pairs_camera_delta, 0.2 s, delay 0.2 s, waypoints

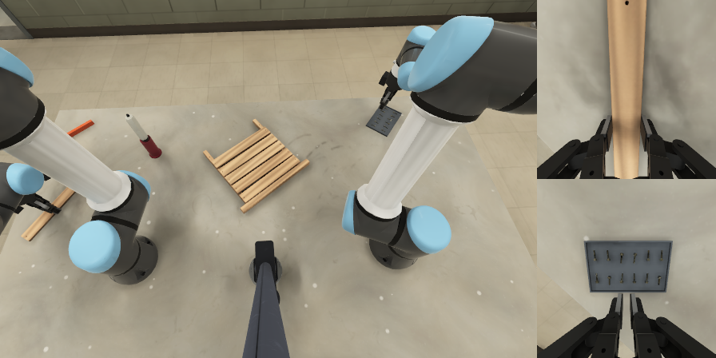R 462 -303 1012, 0 45 90, -59 72 -36, 10. L -753 96 869, 1 45 89, 90 39 -20, 37. Camera 844, 0 -45 -89

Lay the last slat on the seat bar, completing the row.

R: position x=+0 y=+0 z=+0 grip=+1 | L: position x=+1 y=-15 z=-28 rotation rx=-0.1 ry=-0.4 rz=+0.2 grip=-10
